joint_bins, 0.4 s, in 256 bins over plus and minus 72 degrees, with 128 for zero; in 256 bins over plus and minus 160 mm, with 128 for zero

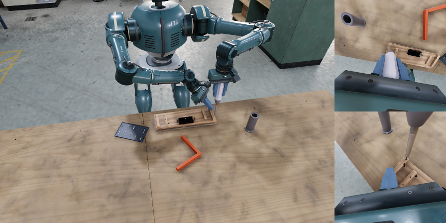R joints 81 -4 -109 97 -143 50 70, 382 207 54, 39 56 -74, 82 -57 0, 0. L joints 97 50 -89 107 -84 94 58, 442 207 198, 1 0 -100, 0 -100 0, 29. Torso joints 335. Base. Camera 1138 -128 819, -70 10 -70, 16 99 -2

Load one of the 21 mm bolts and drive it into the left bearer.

128 128 128 128 128 128 128 0 127 128 128 128 127 127 128 1 128 128 128 128
